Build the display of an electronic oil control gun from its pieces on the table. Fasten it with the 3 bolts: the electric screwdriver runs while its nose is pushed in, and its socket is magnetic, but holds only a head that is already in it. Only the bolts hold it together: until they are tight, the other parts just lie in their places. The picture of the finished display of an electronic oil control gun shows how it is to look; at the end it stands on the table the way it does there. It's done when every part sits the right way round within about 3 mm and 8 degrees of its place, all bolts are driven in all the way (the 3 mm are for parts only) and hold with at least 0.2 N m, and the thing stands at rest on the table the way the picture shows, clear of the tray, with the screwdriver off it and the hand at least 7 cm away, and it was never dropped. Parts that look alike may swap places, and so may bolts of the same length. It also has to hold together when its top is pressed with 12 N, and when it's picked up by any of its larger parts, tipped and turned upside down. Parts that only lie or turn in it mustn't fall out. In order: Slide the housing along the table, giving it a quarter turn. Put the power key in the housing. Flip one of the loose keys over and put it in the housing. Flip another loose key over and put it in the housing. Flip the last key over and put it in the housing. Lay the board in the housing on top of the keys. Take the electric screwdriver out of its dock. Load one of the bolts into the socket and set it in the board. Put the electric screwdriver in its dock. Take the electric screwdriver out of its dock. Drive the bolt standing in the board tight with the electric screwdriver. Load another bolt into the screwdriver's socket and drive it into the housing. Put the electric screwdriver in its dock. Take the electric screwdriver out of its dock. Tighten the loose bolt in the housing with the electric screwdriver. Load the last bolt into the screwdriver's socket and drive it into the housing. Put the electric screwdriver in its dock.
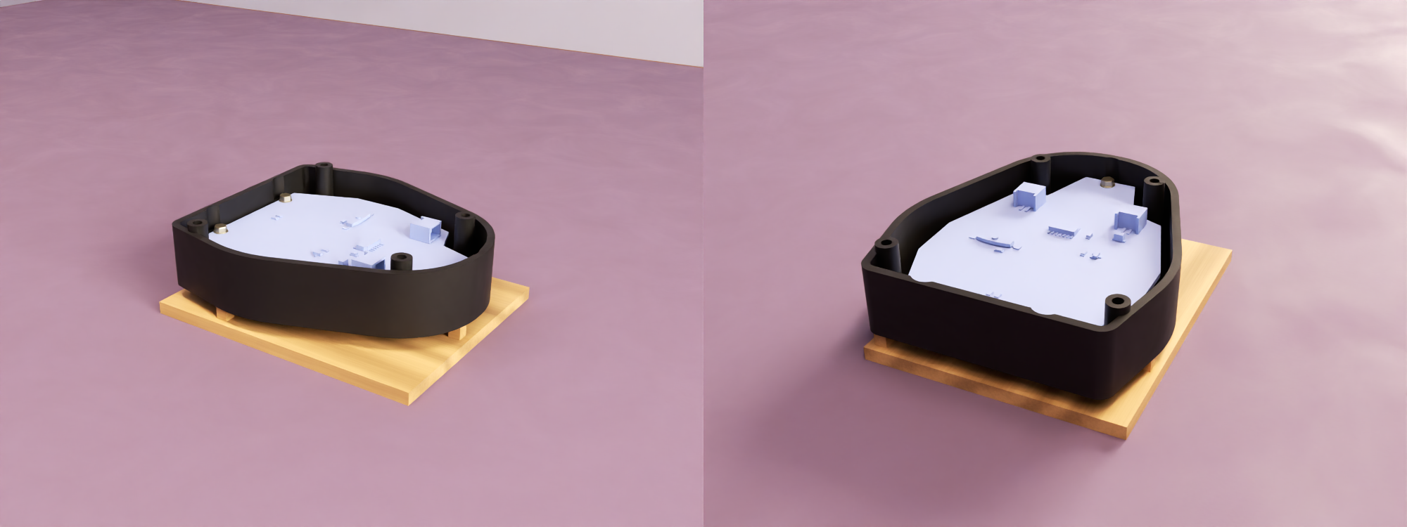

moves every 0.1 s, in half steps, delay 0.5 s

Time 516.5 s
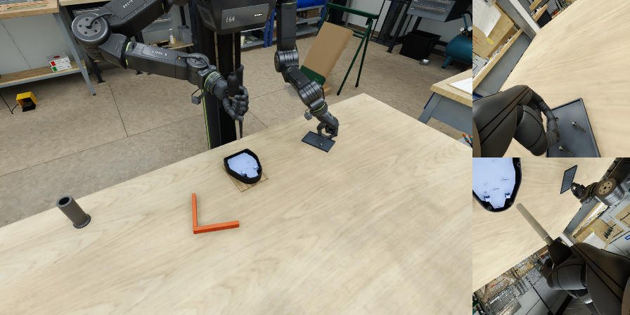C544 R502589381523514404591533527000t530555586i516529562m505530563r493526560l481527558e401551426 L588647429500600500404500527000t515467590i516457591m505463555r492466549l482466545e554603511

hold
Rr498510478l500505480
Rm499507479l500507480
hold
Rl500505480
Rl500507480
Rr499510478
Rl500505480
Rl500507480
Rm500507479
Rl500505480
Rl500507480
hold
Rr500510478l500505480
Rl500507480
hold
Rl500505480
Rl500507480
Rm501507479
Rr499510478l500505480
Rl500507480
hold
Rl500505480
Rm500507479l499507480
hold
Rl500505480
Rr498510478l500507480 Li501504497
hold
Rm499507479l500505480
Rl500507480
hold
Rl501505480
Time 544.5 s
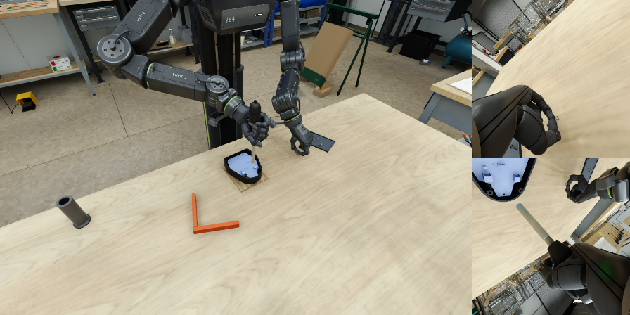C544 R515601367523515404588539527000t531555585i516529562m504529562r492525560l481527558e416563419 L557648407501600500425500566000t515466590i516456591m506463555r492464548l482465544e558598497

hold
hold
hold
Ri500508483r499511478
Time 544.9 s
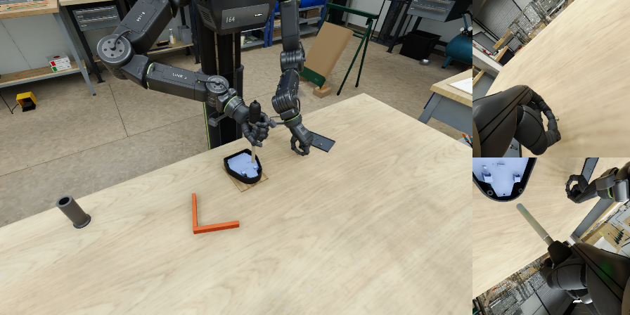C544 R515601367523515404588539527000t531555585i516529562m504529562r492525560l481527558e416563419 L557648407501600500425500566000t515467590i516456591m506463554r492464548l482465544e558598497

hold
Rm501508479
hold
hold
hold
Rm500508479
hold
hold
hold
Rr500511477
hold
hold
hold
hold
Rr499511477
hold
hold
hold
Rm499508479
Rr498511477
hold
Ri500508482
Rm500508479
Rl500505480
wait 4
Rr499511478l501506480
Rt496508495
hold
Rm501508479
hold
hold
hold
Rt497508495
R502498506506504498500m500508479 L500492506500502500500
R501502512516512493500t498508495 L497480510500506500500
R501506518527518490500r500511478 L495466516498512502500
R501508522531522488500 L493456522496518506500
R501508522533522488500 L495456522491518511500
R501510522533522486500 L497468518485512519500
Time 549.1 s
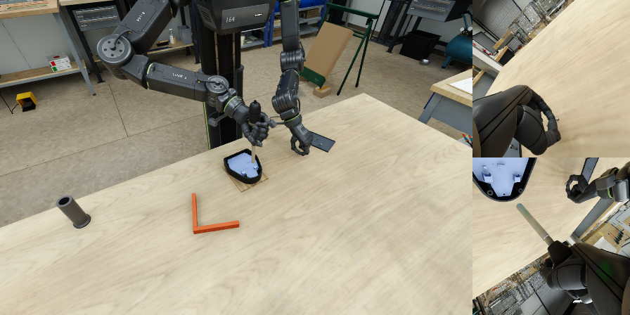C544 R515601367522516404588538527000t530555585i516529562m505529562r492525560l481527558e416563419 L557648407501600500425500566000t515467590i516456591m506463554r492464548l482465544e558598497

R501510520533522486500 L501480514480508525500
R499510520533524486500 L503488512478504527500e527506544
R499508520533524488500r499511477 L503488510476504529500
R501508520535522488500 L501490510476504529500e536500538
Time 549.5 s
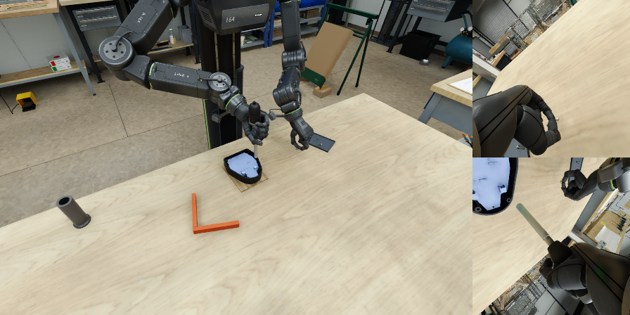C544 R515603370514529405593529522000t531555585i516529562m505529562r493525560l481527558e417564419 L556642409498600498430500572000t515467590i516456591m506463554r492464548l482465544e560599500

R501508520533522488500e508502495 L503490508476504529500
R501508520533522486500r498511478 L503490508478502527500
R499508518533522486500 L503492508482502523500
R499510518533522486500m499508479 L502494506489502513500
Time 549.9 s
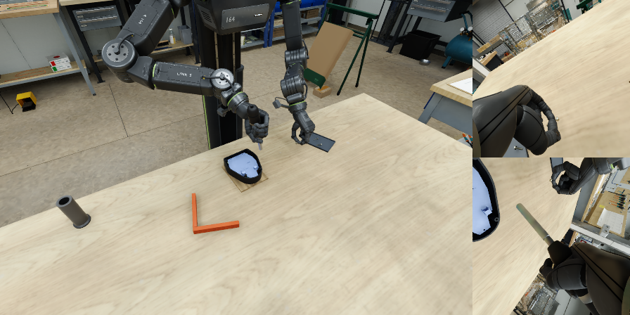C544 R514606373503549413598516512000t531555585i516529562m505529562r493525560l481527558e419566419 L555638411482597485434499576000t515467590i516456591m506463554r492464548l482465544e566601510

R497510518533522488500
R499510520533522488500
R499510520533524488500m500508479
R499510518533524486500
